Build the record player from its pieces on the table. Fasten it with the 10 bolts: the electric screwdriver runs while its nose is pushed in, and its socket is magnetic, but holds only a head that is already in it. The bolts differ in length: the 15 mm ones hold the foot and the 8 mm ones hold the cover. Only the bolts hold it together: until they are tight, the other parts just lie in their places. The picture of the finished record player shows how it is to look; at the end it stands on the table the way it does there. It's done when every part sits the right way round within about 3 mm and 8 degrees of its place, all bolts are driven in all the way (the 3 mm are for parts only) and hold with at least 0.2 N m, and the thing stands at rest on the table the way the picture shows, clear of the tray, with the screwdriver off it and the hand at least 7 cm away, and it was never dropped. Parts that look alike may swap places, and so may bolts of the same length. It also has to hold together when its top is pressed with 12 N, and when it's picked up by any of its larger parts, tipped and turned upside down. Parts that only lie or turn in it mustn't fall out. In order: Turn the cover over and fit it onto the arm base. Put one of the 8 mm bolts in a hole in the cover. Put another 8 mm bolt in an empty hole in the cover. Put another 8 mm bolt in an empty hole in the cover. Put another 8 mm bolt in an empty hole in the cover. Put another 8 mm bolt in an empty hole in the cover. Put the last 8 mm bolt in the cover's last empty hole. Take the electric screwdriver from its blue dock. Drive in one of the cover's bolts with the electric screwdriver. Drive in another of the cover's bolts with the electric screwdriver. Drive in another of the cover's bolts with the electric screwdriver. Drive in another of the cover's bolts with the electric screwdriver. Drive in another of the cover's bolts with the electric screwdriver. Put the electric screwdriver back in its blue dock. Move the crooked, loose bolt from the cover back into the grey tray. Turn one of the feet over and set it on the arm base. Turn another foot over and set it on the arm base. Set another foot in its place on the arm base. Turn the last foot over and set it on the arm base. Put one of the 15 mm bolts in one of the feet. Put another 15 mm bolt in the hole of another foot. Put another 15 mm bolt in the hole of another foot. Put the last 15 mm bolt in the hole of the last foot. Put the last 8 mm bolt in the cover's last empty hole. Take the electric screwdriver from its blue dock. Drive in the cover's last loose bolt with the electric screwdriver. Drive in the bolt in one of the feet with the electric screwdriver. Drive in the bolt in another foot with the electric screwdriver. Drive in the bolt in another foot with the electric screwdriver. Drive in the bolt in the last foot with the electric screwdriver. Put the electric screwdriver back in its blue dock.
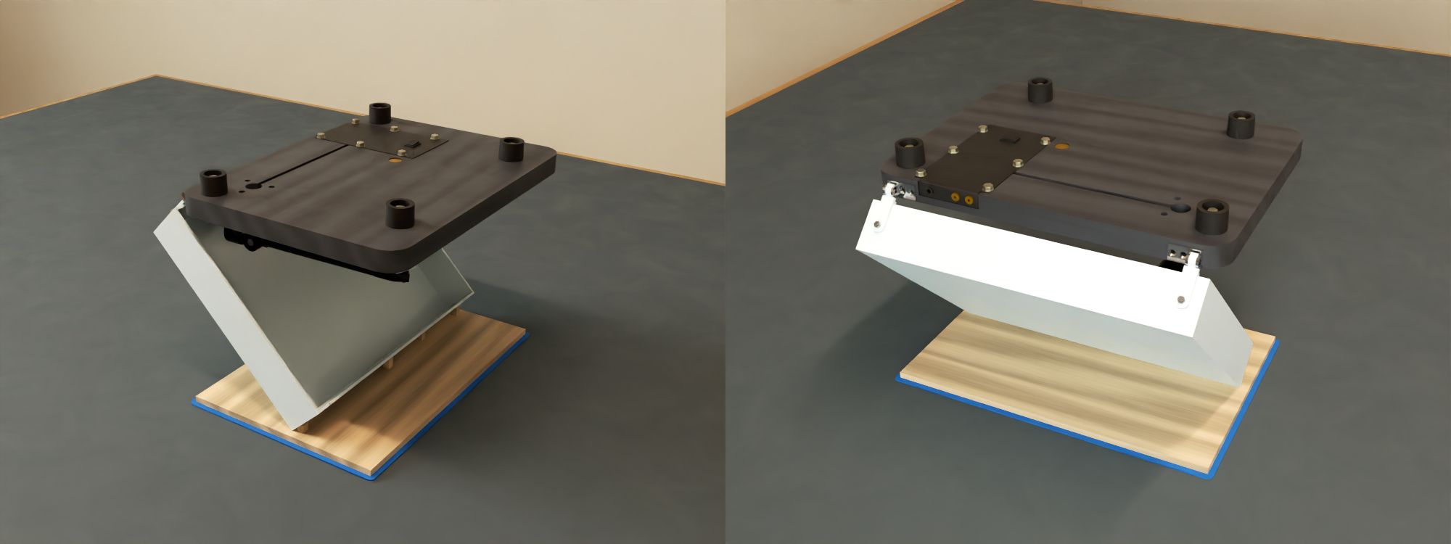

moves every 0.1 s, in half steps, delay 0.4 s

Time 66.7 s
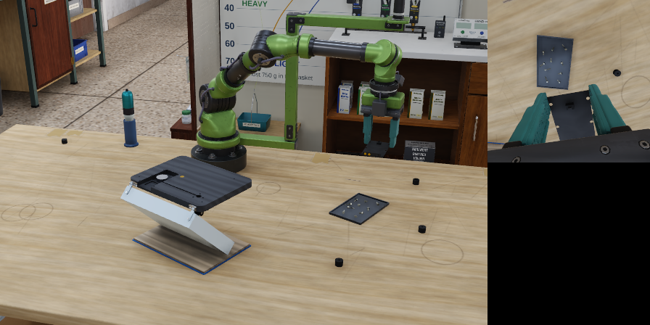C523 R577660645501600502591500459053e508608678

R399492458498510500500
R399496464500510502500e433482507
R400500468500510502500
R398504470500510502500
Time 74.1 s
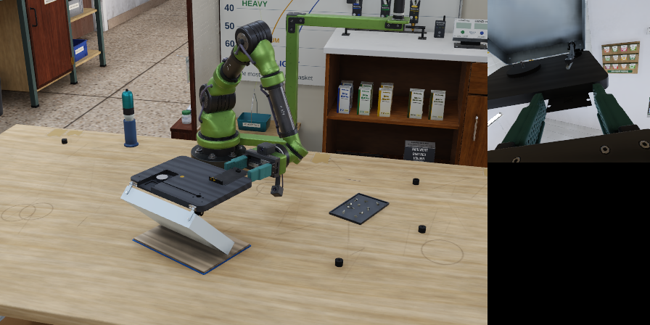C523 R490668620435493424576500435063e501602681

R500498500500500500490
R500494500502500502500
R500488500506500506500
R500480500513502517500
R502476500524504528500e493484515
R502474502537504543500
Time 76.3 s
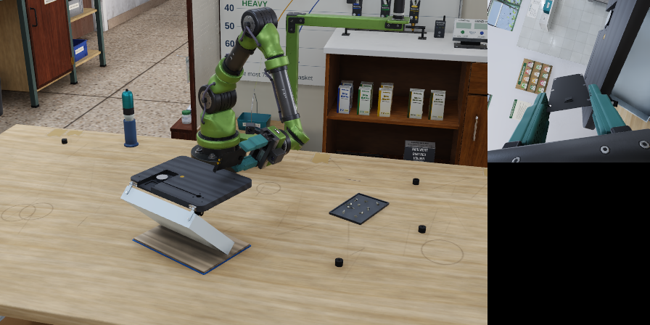C523 R491659621435493424458586528053e505595693

R498524498542504548500e505514482
R498524500530502532500
R498522500519502520500
R500516500
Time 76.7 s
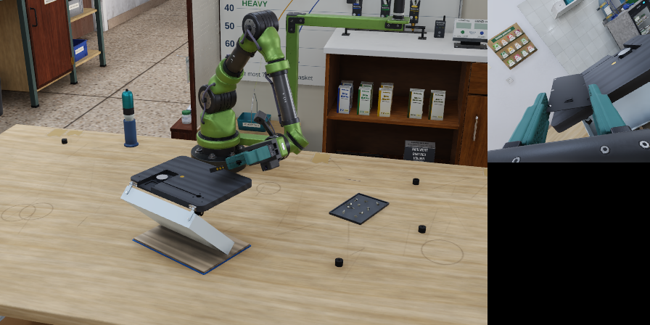C523 R490662620435492425428536559053e506597691

R500508500
R500504500500500500500
hold
hold
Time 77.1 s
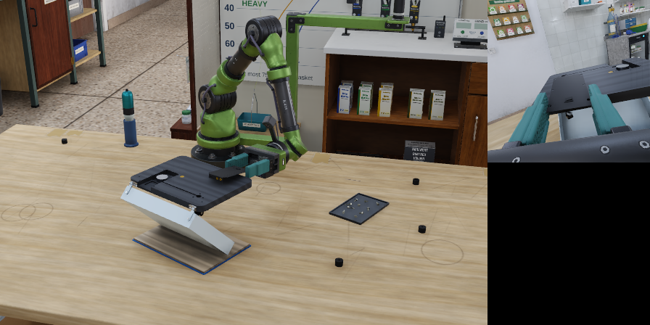C523 R490667620435493424424502565053e508600688

hold
hold
R500500500500500500514
R500500500500500500510
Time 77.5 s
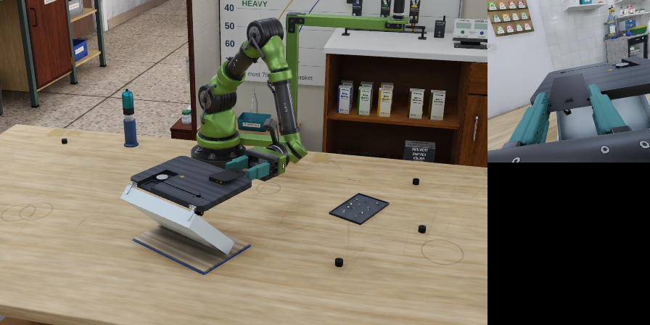C523 R490668620435493424424500565053e508600687

hold
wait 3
R500500500502500500500
R500498500506500494500
R498496498511500489500
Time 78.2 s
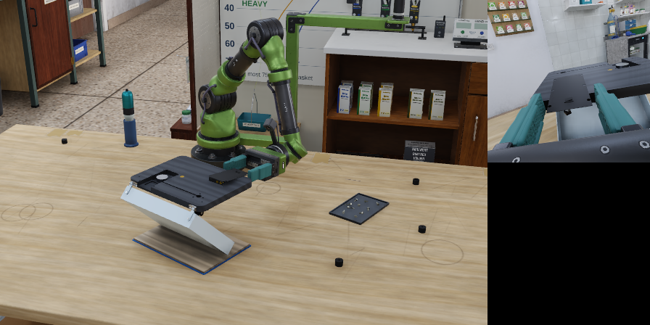C523 R490668620435493424424500565063e508600687

R496496496522500482500
R496494496532500474500
R496492496541500467500
R496490494545500461500
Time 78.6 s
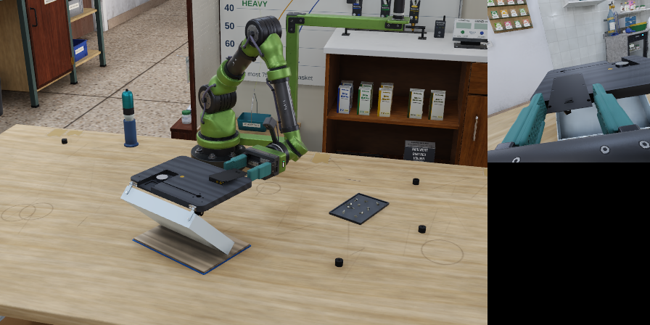C523 R490668620435497424424500565063e507599688

R496490494547500460500
R497492492548500458500
R494498494550500458500
R493500493550500458500
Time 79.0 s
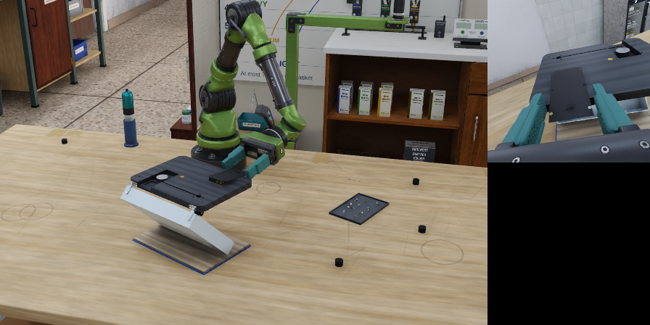C523 R489667619438530428424500565063e495590695

R493502493548500458500
R494506494548500458500
R494510494545498461500
R496510494541498465500
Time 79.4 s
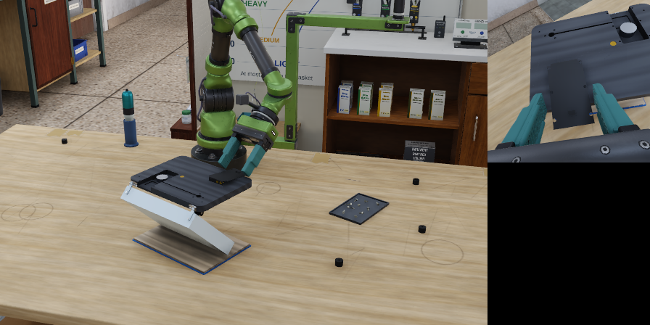C523 R488665617453570446424499566063e483583704

R498508496532498470500
R498508500524500478500
R498508500515500489500
R500506500506500496500
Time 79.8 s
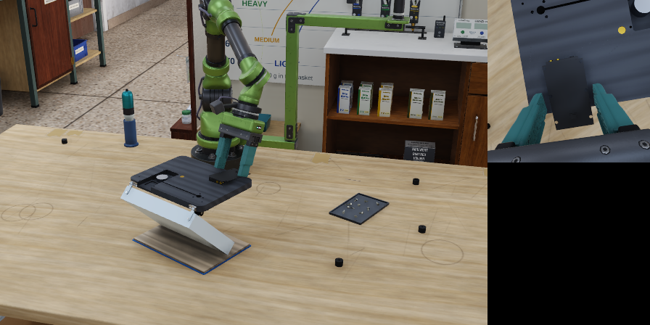C523 R486666616478594474424500565063e476584701

hold
hold
hold
hold
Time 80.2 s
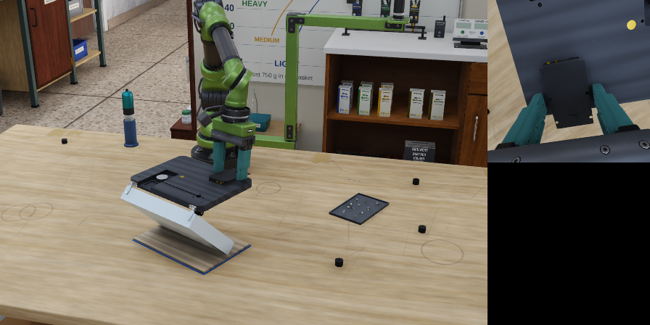C523 R486668615491599489424500565063e472587693

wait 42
R500502500500500500460
R500502500500500500460
R500502500500500500460
hold
R500502500500500500460
R500502500500500500490
R498500500500500500490
R498494500500500500490
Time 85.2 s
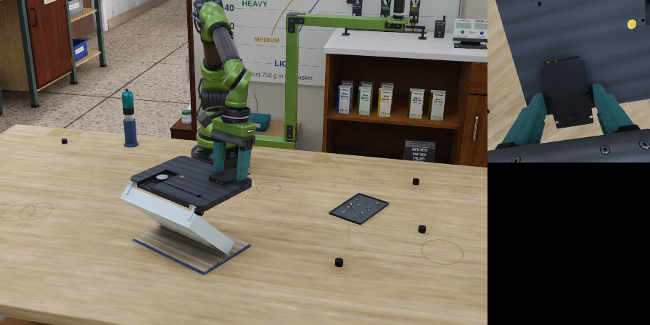C523 R486668615491599489424500565058e472588693

R492486499
R480474498500500498500
R464466499502500496500
R446466498504500496500
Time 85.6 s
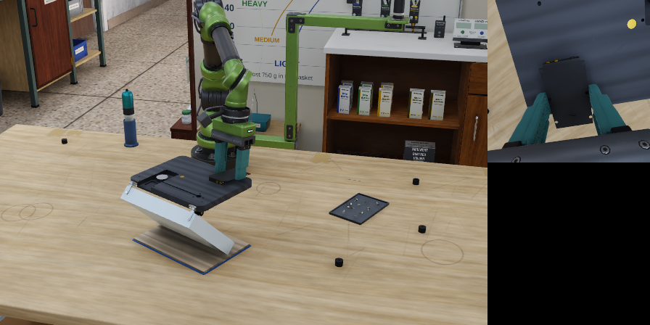C523 R486668615491599490424500565053e472588693

R430472498506500496500
R414484495506500494500
R406496495506500494500
R404508494506500494500
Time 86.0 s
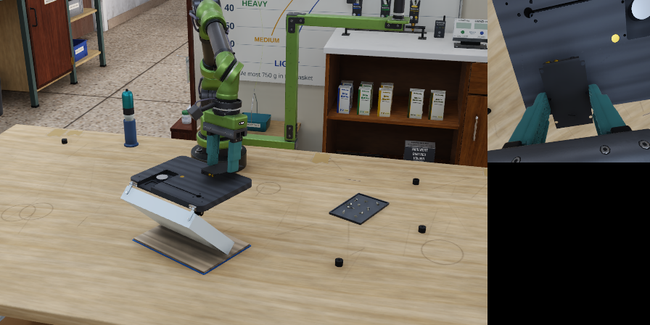C523 R480662615493599491424500565053e471587695

R410518497506500494500
R424522496506500496500
R442520495504500498500
R460518497502500498500e473514490
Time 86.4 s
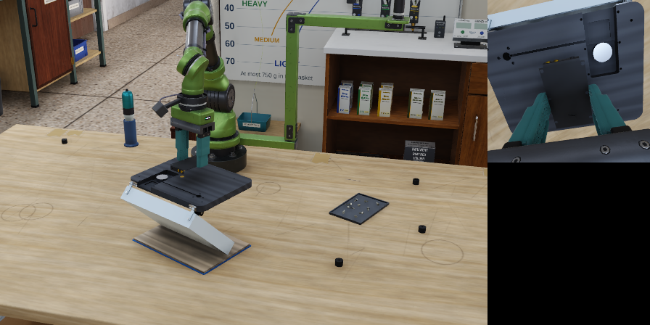C523 R461659614497600496424500565053e465588694

R476514498
R490506499
hold
hold
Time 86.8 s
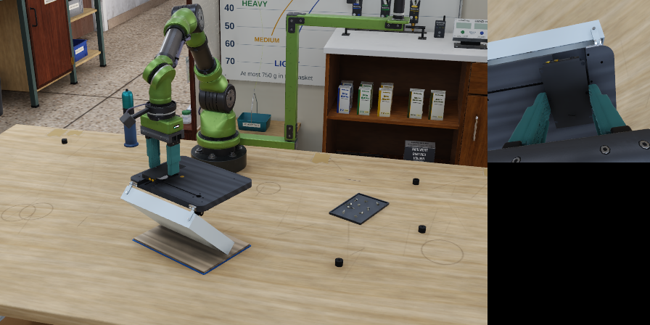C523 R446664613499600500424500565053e459591690

hold
hold
hold
hold
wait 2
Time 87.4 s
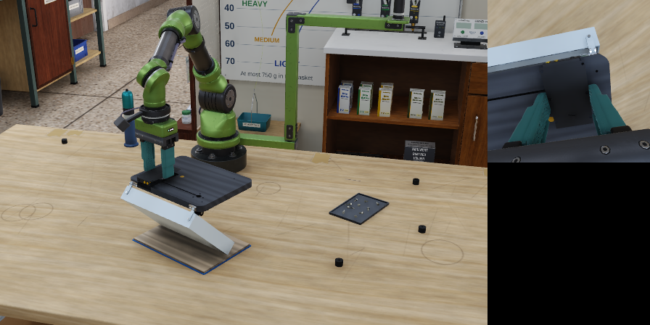C523 R444665613500600500424500565053e456593689

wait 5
R500502500
R500508502
R500512502
R500512502
R502510502
R502506502
R502504502
hold
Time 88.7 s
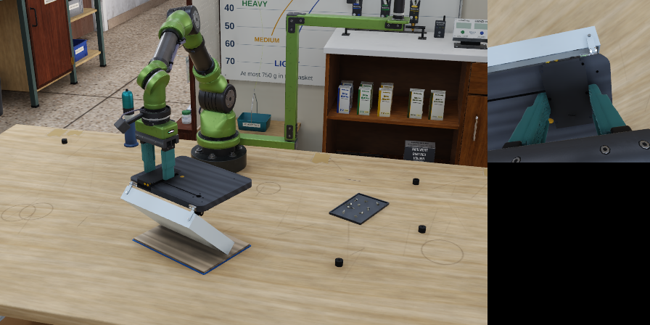C523 R444666614500600500424500565053e456593689

hold
hold
hold
hold
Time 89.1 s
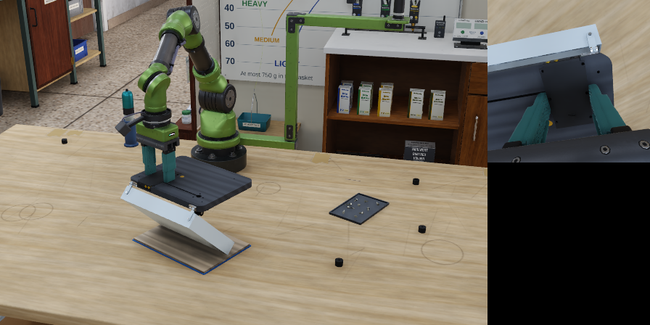C523 R445668614500600500424500565053e456593689

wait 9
R500498500
hold
R500498502
R500500502
hold
hold
hold
hold
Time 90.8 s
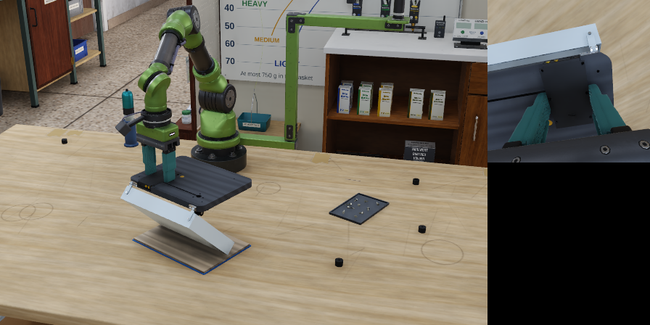C523 R445668614500600500424500565053e456592689

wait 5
R500502498
hold
R500500498
hold
hold
hold
hold
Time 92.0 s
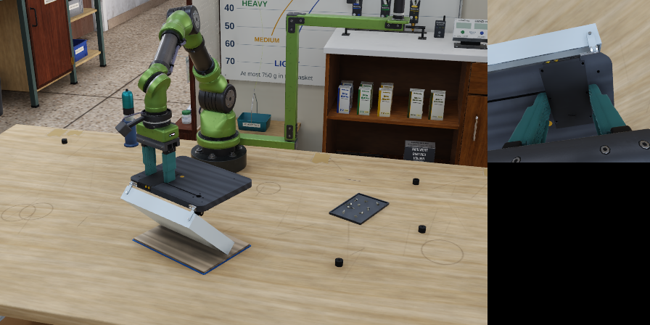C523 R445668614500600500424500565053e456593689

hold
hold
hold
hold
R500500502
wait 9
R500500500500500500515
R500500500500500500507
hold
hold
hold
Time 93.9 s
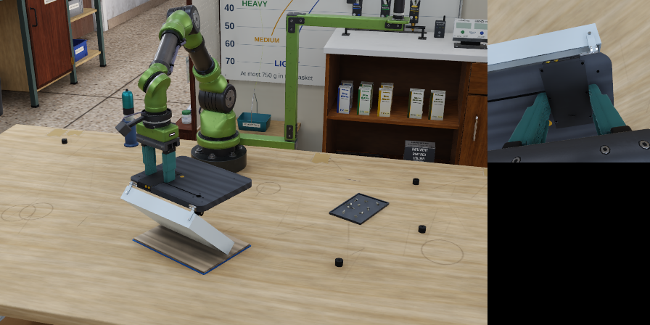C523 R445668614500600500424500565053e456592689

hold
R500496500
R500486500
R500476500
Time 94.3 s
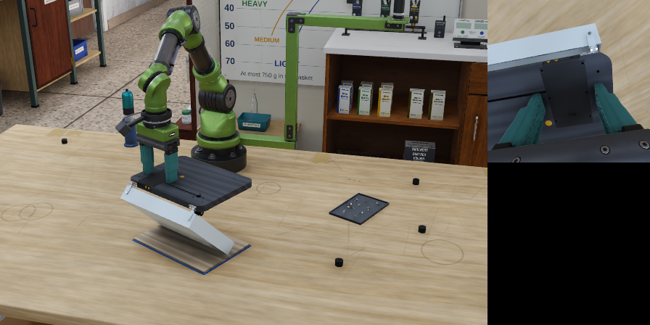C523 R445668614500600500424500565061e456592689

R500470500
R502474500e494498506
R502486500
hold
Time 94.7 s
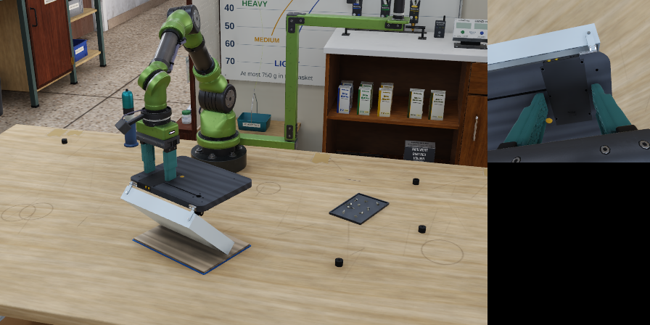C523 R445666614500600500424500565060e456592690

hold
hold
hold
hold
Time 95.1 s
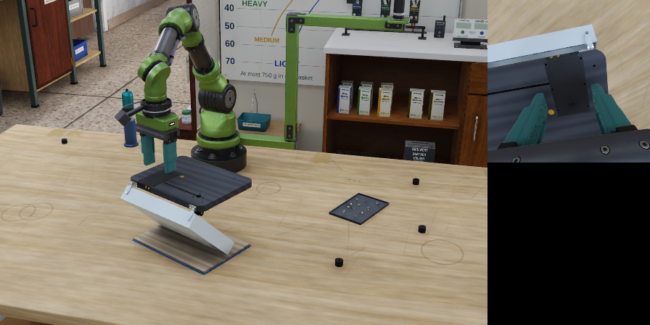C523 R445662614500600500424500565060e455592691

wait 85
R502498500500502500500
R508490503500506500500
R518480505500512500460
R537472509500522500460
R555468512500534500460
R573466518500548500500
R587470521500556498462
R596478524500560498500
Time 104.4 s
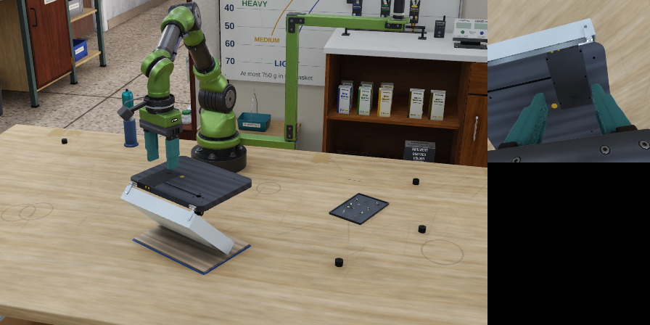C523 R448659615500600500429500570060e457591692

R600486526500562500500
R600492526500562500500
R600496526500560498500
R602500526500560498500
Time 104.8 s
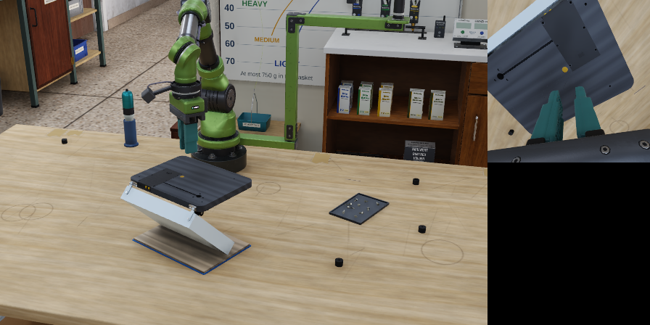C523 R464652619500600499459501591020e464587696

R606504525500560498500
R607508523500558500500
R607512523500558500500
R605516522500558498500
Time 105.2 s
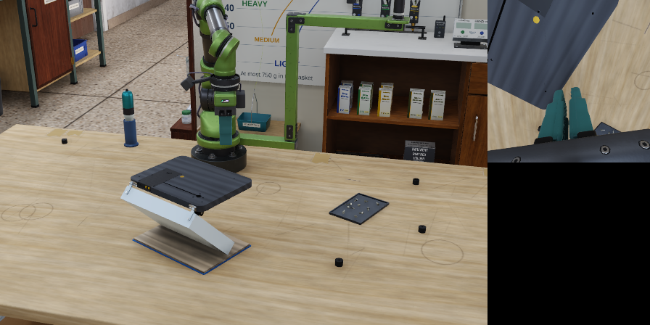C523 R486651625500600499503501600009e471584701

R605520522500558498500
R600522524500558498500
R598524526498558498500
R596530528498558498500
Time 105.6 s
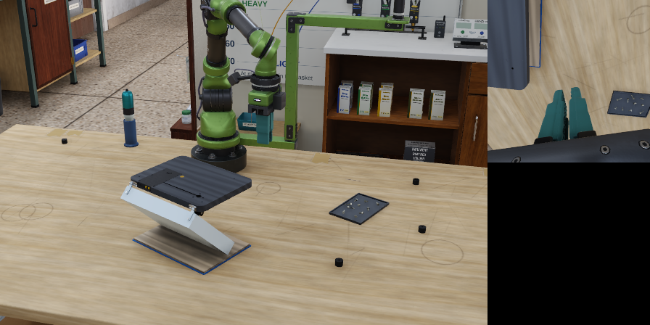C523 R510653630499600499545501589009e477584701

R596536528500556498500
R596540526500554498500
R595544522500554498500
R589552519500552498500
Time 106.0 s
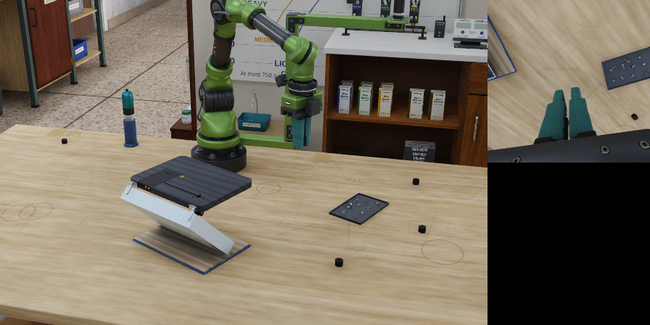C523 R531658635500600498578501563009e485586698

R585560519498550498500
R579568518498546500500
R571574516500542500500
R559582513500534498500
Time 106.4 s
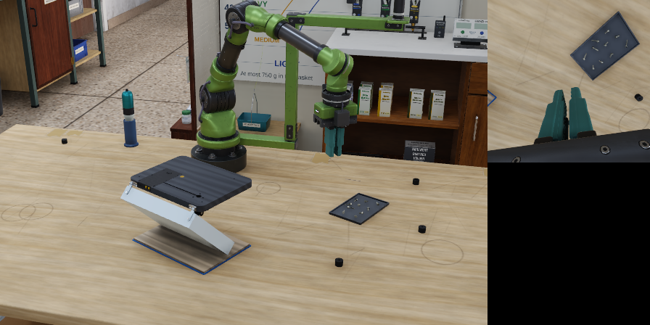C523 R552667640500600499596501527009e495591693

R547586510498526498500e536542475
R533582509498518498500
R522570506500510498500
R512550505
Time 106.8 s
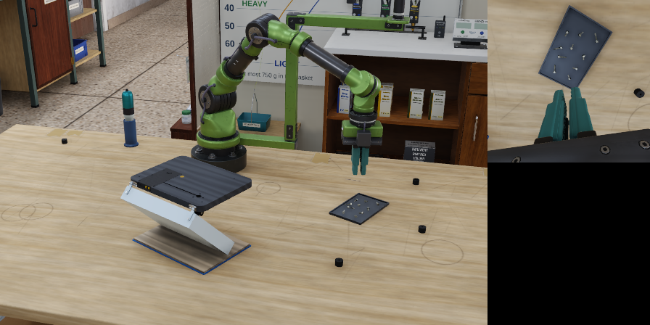C523 R568682644499600499600501494009e508599688

R504530500
R500514500
hold
hold
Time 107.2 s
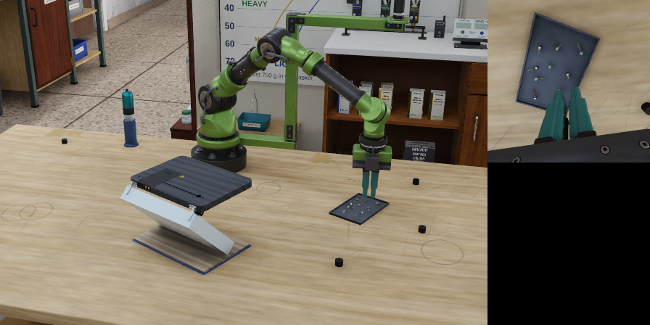C523 R575699646499600499599500483009e515607684

hold
hold
hold
hold
hold
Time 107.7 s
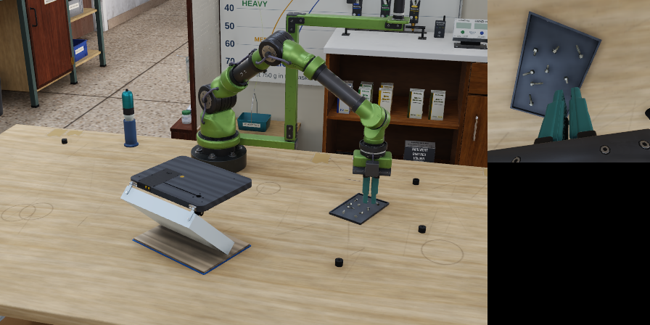C523 R575702646500600499599500483009e516609683

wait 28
R500504504
R501508510
R502516520500496500500
R504524528500494500500e498502498
R504528530500494500500
R502524522500496500500e497506492
R501518512500496500500
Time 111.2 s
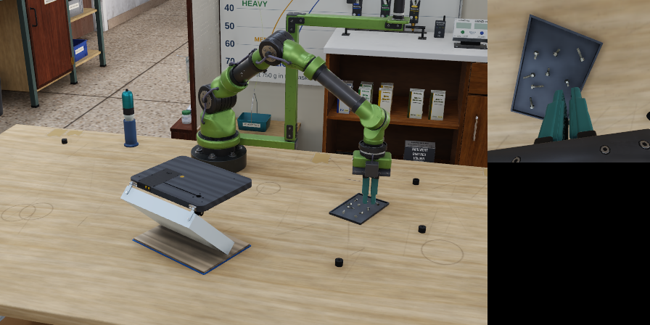C523 R575703648500600498599500483009e516609683

R500512504
R502506500
hold
hold
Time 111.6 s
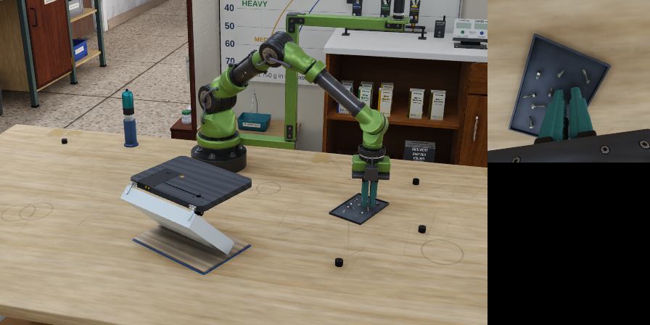C523 R576708653500600498599500487009e516610683

hold
hold
R500500500500500500491
hold
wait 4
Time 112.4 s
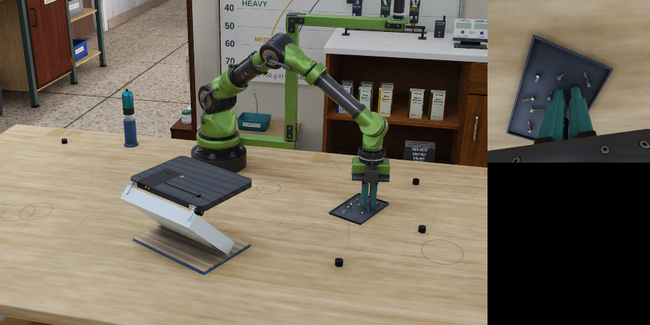C523 R576709653500600498599500488009e516611682

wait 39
R500496500
R500488500
R498472498
R492452495498502498500
R487432493498506496500
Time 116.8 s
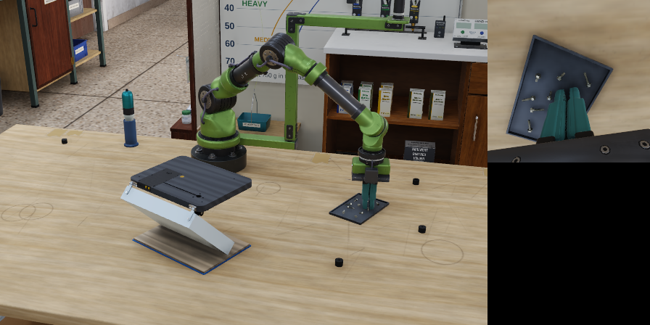C523 R576709653500600498599500488006e516611682

R479414490498510496500
R467406485497516492500
R455408482495522488500
R443416479495528484500
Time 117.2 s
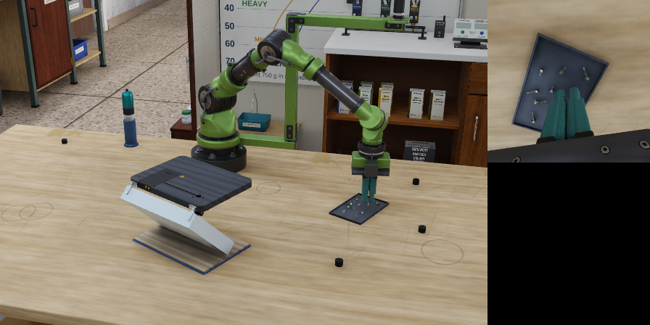C523 R575703653500600498599499488006e514607683

R434424477494532479500
R426432472494534477500
R420440468496536476500
R416448465498536474500
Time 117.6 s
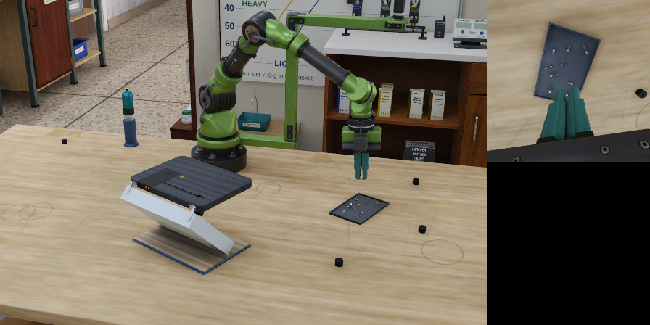C523 R569684650507600494597492476006e504596690

R411456463498536472500
R409462463500536472500
R407466464502536470500
R407470464503536468500
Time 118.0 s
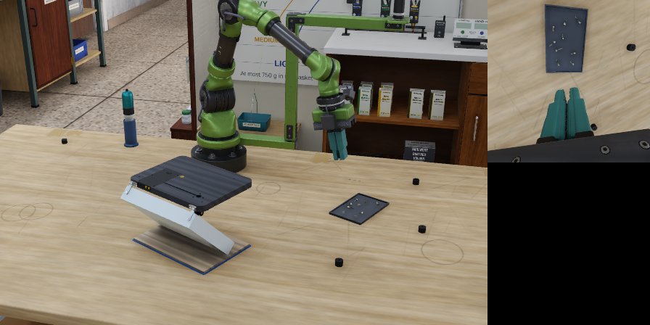C523 R553669644522597487585475454006e488585701

R407476462503536468500
R407484460507534466500
R405488460509532465500
R403488460509532465500
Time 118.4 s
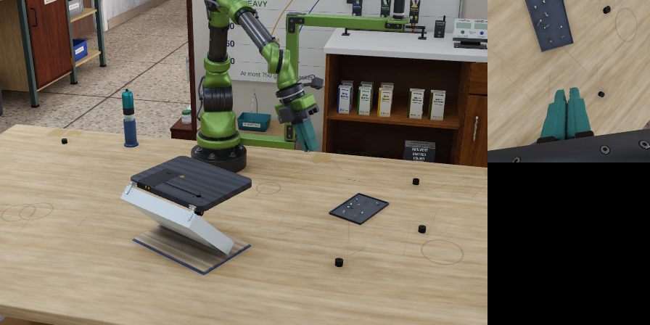C523 R533660636538590479562458433006e478581713

R401490460511532465500
R401494460511530465500
R399496462513528463500
R399498464513526461500
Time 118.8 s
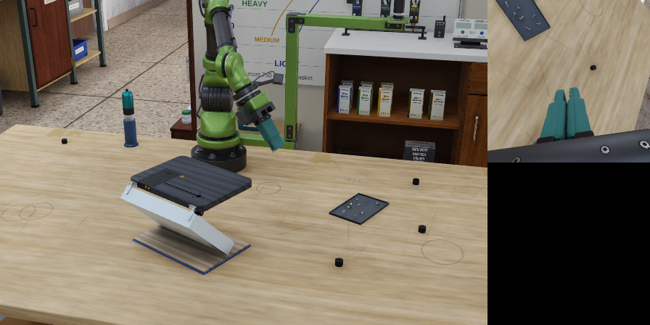C523 R513656628553580470531450419006e474580716

R403500462515524461500
R405502460515524461500
R403506462517522459500e430538448
R403510464517520459500
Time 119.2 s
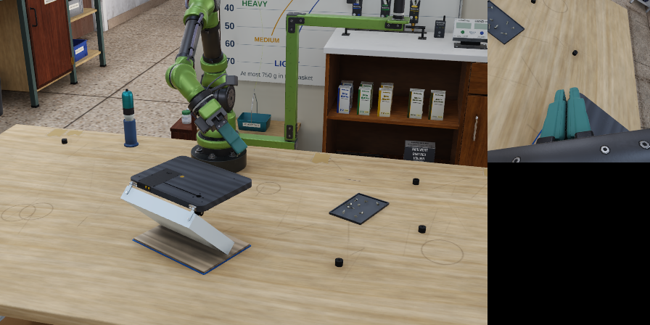C523 R491654619565566463498453412006e468582709

R403514464519518459500
R408520467519516461500
R420524472515514467500
R440524477512510475500
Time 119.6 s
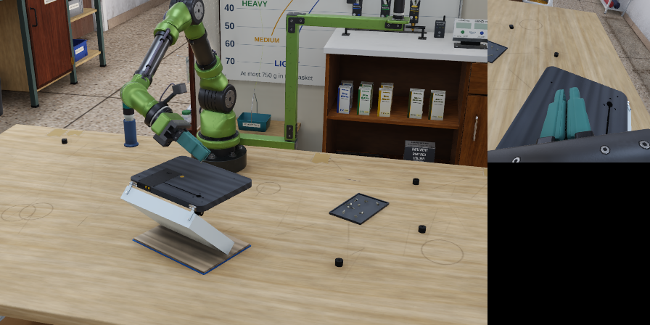C523 R469655611576550458470469410006e455588697

R461518485507506485500
R479512492503502492500
R490506497
hold
